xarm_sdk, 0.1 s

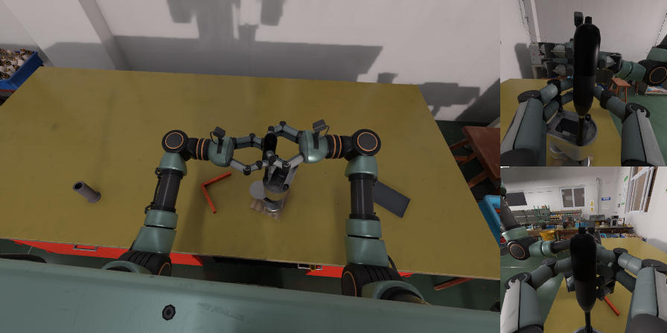R 460 2 364, -10 99 1, 99 10 0, 26, tips 0 -21 128, 12 22 130, -12 22 130. L 463 0 322, -3 -100 0, -100 3 0, 26, tips 0 22 145, 12 -21 146, -12 -22 146. Base. Camera 122 7 799, 54 5 -84, 10 -100 0
right.set_servo_cartesian([459.9, 2.2, 364.4, 38.0, -89.6, -122.2])
right.set_gripper_position(177)
right.move_thumb(0.0, -21.2, 128.2)
right.move_index(11.5, 22.1, 130.0)
right.move_middle(-11.5, 22.2, 130.1)
left.set_servo_cartesian([462.6, -0.2, 321.8, -138.0, -89.7, -134.0])
left.set_gripper_position(176)
left.move_thumb(0.0, 21.8, 144.7)
left.move_index(11.5, -21.3, 145.8)
left.move_middle(-11.5, -21.7, 146.3)
base.move(0.0, 0.0, 0.0)

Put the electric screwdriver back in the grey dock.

right.set_servo_cartesian([461.1, 2.3, 362.5, -14.8, -89.7, -69.5])
right.set_gripper_position(167)
right.move_thumb(0.0, -22.3, 128.2)
right.move_index(11.5, 23.2, 130.0)
right.move_middle(-11.5, 23.2, 130.1)
left.set_servo_cartesian([462.8, -0.3, 320.9, -174.5, -89.7, -97.5])
left.set_gripper_position(78)
left.move_thumb(0.0, -0.8, 135.0)
left.move_index(11.5, -1.7, 138.0)
left.move_middle(-11.5, -4.7, 140.3)
base.move(0.0, -0.1, 0.0)
